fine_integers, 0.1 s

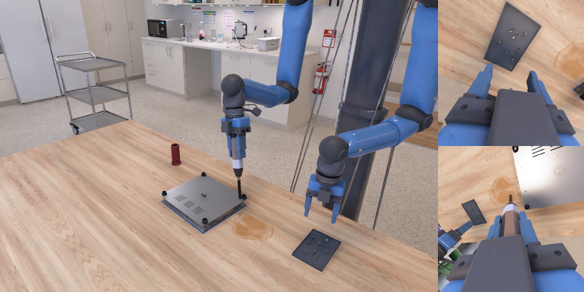R 438 -126 238, 10 25 -96, 0 -97 -25, 33. L 343 151 111, 0 -1 -100, 47 -88 1, 68. Base. Camera 1034 516 694, -56 -70 -44, -78 63 0
43844,-12636,23816,-28842,180,-1460,3289,34343,15098,11099,30372,7618,-75,6810,0,0,0

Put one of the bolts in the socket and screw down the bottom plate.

43815,-12632,23943,-28831,179,-1471,2287,34049,15211,10548,31066,3268,40,3530,2,-8,-1
